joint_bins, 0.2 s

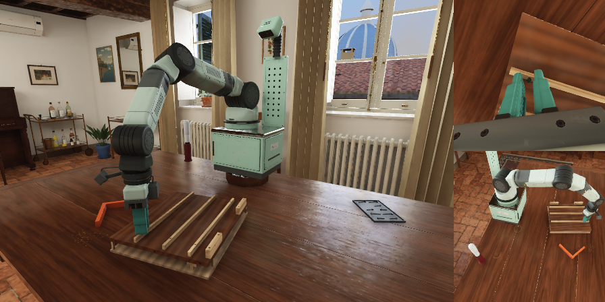R joints 8 68 28 72 -35 48 -106, 594 37 69, 0 0 -100, -72 -69 0, 17. Camera 928 534 406, -80 -55 -24, -57 82 -1

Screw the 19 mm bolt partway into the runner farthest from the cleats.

128 128 128 128 128 128 128 0
